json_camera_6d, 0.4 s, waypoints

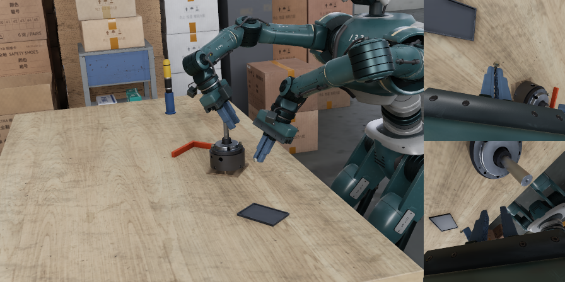R 63 -56 1635, 52 80 28, 39 -52 76, 23. L 132 44 1522, -41 86 30, -69 -51 52, 4. Base. Camera 660, -6 -94 -32
{"right": {"position": [0.063, -0.056, 1.635], "rotation": [-0.758, 0.292, 0.583, 0.388, -0.517, 0.763], "gripper": 0.023}, "left": {"position": [0.132, 0.044, 1.522], "rotation": [-0.597, -0.006, -0.803, -0.689, -0.510, 0.516], "gripper": 0.004}, "base": [0.000, 0.000, 0.000]}

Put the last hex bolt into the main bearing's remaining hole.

{"right": {"position": [0.068, -0.031, 1.638], "rotation": [-0.717, 0.278, 0.639, 0.434, -0.541, 0.721], "gripper": 0.023}, "left": {"position": [0.114, 0.018, 1.593], "rotation": [-0.739, -0.436, -0.513, -0.259, -0.519, 0.815], "gripper": 0.000}, "base": [0.000, 0.000, 0.000]}
